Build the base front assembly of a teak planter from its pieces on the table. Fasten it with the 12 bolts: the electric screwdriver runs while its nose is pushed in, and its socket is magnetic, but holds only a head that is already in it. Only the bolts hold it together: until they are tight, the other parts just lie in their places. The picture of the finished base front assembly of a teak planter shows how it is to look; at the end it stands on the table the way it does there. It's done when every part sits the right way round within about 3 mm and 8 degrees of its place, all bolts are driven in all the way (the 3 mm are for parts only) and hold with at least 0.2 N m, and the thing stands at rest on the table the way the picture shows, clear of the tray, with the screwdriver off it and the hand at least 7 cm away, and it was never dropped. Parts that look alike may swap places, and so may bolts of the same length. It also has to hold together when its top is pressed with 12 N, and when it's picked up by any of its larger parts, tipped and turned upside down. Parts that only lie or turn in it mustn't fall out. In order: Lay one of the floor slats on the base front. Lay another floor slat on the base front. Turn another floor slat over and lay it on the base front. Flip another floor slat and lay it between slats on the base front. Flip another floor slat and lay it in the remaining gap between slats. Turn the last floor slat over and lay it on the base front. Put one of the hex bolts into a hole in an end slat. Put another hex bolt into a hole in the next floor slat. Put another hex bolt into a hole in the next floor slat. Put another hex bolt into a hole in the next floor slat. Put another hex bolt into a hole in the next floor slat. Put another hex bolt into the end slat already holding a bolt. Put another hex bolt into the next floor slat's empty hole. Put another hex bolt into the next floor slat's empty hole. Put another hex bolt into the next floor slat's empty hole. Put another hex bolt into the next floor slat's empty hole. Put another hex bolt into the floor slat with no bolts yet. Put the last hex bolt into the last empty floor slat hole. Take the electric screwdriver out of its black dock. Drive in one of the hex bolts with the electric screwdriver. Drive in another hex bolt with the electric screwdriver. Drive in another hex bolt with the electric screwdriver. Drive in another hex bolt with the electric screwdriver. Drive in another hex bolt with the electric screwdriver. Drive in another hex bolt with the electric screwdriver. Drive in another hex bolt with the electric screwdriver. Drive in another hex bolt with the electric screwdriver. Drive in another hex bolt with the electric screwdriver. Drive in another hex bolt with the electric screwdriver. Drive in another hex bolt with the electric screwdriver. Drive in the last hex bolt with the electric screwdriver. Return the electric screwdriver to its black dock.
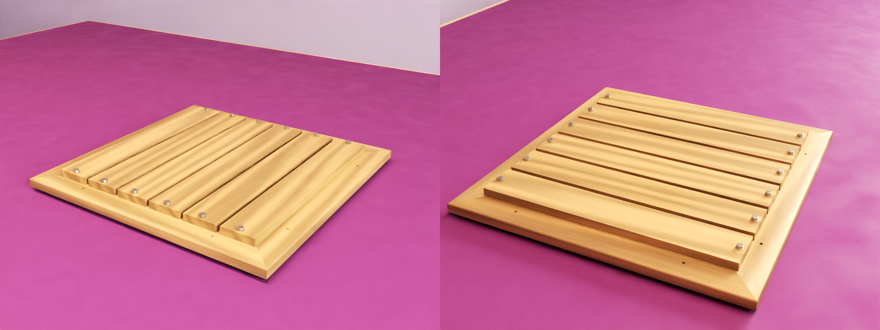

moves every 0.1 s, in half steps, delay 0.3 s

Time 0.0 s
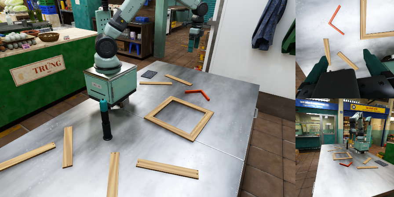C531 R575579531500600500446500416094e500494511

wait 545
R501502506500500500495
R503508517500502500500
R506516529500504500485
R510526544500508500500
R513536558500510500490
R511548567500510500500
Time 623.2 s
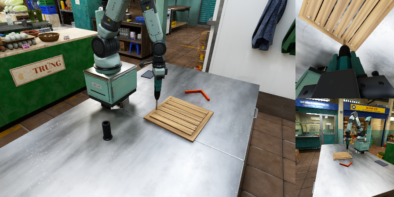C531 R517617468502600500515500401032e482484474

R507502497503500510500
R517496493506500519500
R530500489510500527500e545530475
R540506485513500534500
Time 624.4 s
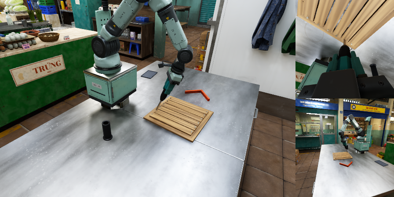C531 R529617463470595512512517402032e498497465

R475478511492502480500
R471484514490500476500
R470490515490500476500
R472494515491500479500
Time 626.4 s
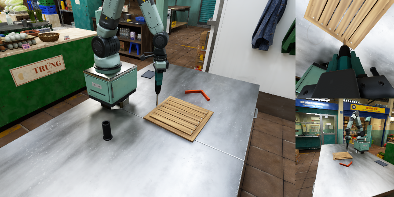C531 R518608468500600500515500401032e475480478

hold
hold
hold
hold
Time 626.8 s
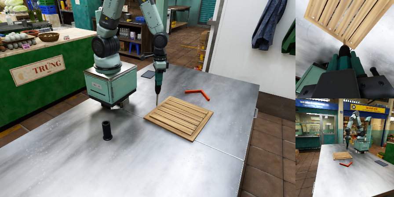C531 R518608468500600500515500401032e475480478

hold
hold
hold
hold
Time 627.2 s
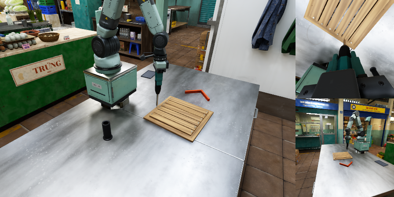C531 R518608468500600500515500401032e475480478

hold
hold
hold
hold
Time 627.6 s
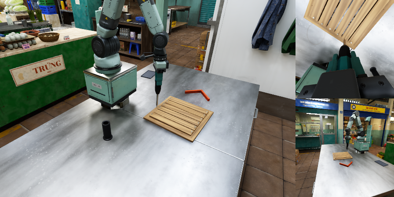C531 R518608468500600500515500401032e475480478

hold
hold
hold
hold
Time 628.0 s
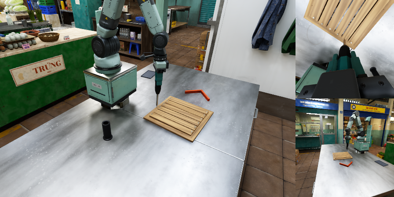C531 R518608468500600500515500401032e475480478

hold
hold
hold
hold
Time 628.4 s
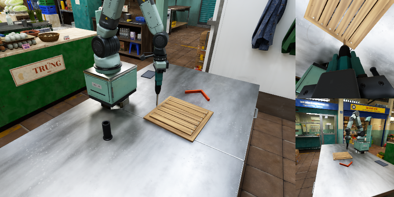C531 R518608468500600500515500401032e475480478

hold
hold
hold
hold
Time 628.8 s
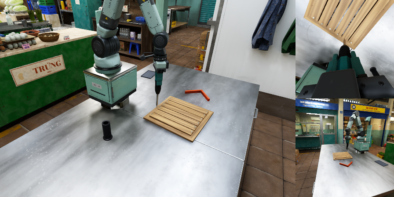C531 R518608468500600500515500401032e475480478

hold
hold
hold
hold
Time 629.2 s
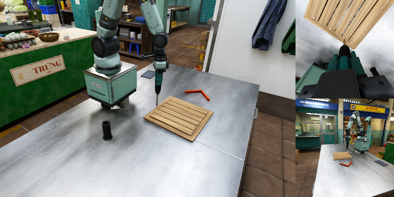C531 R518608468500600500515500401032e475480478

hold
hold
hold
hold
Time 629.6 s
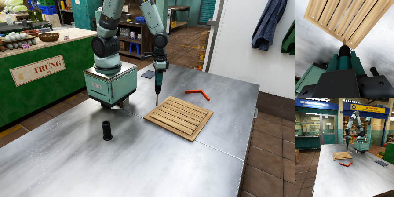C531 R518608468500600500515500401032e475480478

hold
hold
hold
hold
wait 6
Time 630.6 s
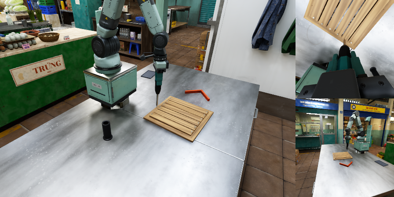C531 R518608468500600500515500401032e475480478

hold
hold
hold
hold
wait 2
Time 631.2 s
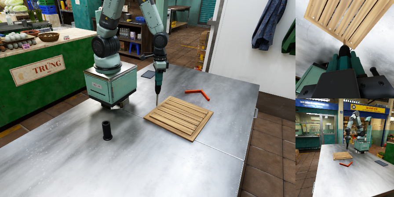C531 R518608468500600500515500401032e475480478

hold
hold
hold
hold
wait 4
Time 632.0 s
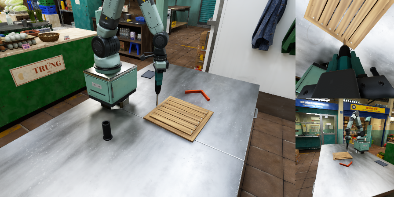C531 R518608468500600500515500401032e475480478

hold
hold
hold
hold
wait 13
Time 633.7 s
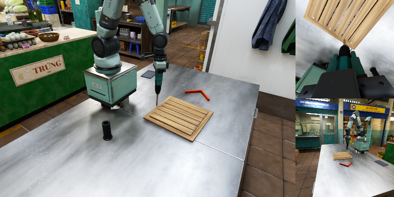C531 R518608468500600500515500401032e475480478

hold
hold
hold
hold
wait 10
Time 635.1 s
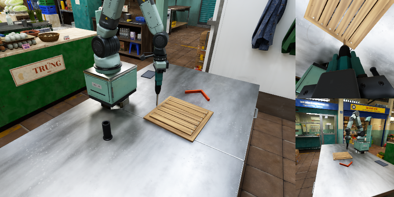C531 R518608468500600500515500401032e475480478

hold
hold
hold
hold
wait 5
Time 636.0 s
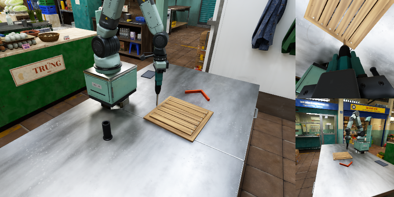C531 R518608468500600500515500401032e475480478

hold
hold
hold
hold
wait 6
